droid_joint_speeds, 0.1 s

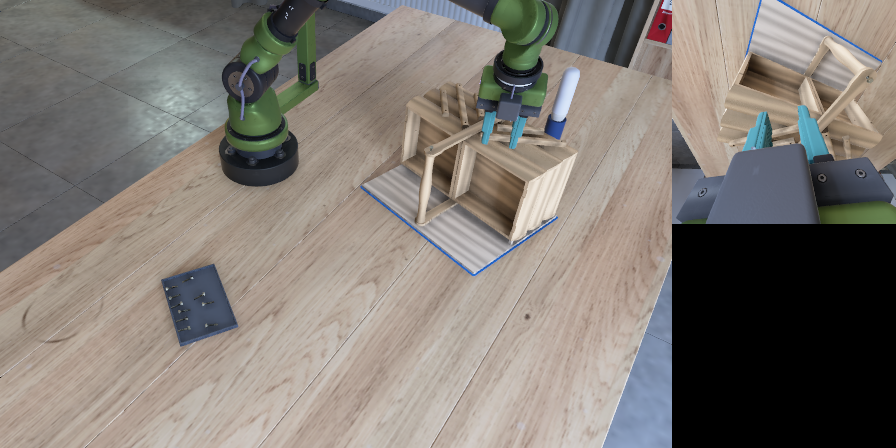R joints -16 33 -20 69 -10 101 36, 483 76 983, -6 19 -98, -95 -32 -1, 34. Camera 708 -728 1533, -41 59 -69, 82 57 1

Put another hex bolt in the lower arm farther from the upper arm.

[0.49, 0.00, -0.06, 0.13, 0.22, 0.04, -0.25, 0.64]
